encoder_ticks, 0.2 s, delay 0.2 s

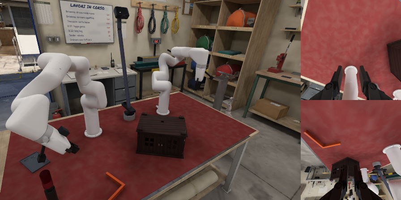R joints -46 12 8 104 21 92 41, 437 -511 223, -12 58 -81, -99 -14 5, 13. L joints 30 -55 -35 132 -29 96 35, 299 470 330, 0 0 -100, 50 -86 0, 40. Camera 1110 -556 762, -74 52 -42, 55 83 5
1523,2188,2144,3236,2284,3098,2510,13,2391,1421,1646,3551,1722,3145,2442,40

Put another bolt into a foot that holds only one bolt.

1507,2115,2073,3326,2169,3033,2725,13,2391,1421,1646,3551,1722,3145,2442,40
